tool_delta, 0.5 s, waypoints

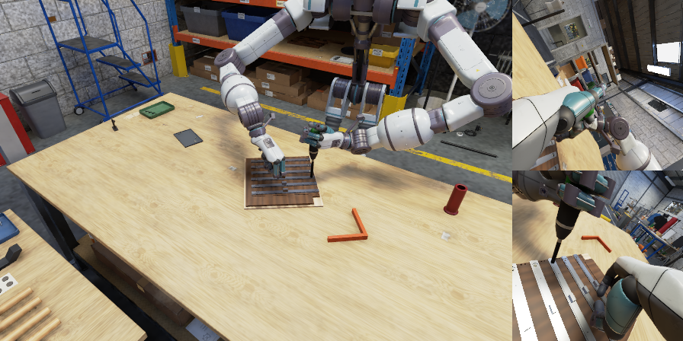R 47 784 1010, 0 100 -1, 54 -1 -84, 1, tips 24 43 133, 27 74 135, 8 54 93. L 149 619 1089, -87 -21 45, 45 5 89, 0, tips 85 -117 98, 32 -64 105, 7 -57 96. Base. Camera 844, -2 60 80, 100 3 0

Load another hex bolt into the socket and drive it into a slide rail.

R500500500500500500499t500500500i500500500m500500500 L496501500500500500500t498499500i500500497m500499496 B500500500
